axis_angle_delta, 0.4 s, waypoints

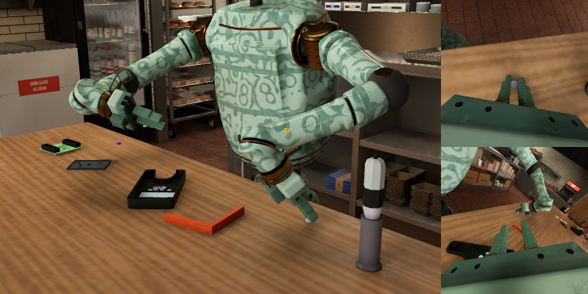R 490 48 950, -48 84 -25, 52 51 68, 28. L 356 426 785, -52 23 -82, 40 92 0, 15. Base. Camera 1209 1150 1266, -61 -74 -28, -76 64 -2

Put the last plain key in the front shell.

right position: -0.1 -0.1 -0.1; rotation: -0.20 -0.82 -0.54 0.4
left position: 2.0 -2.3 6.2; rotation: -0.91 -0.42 0.06 7.5; gripper: 0.0
base: 0.0 0.0 0.0
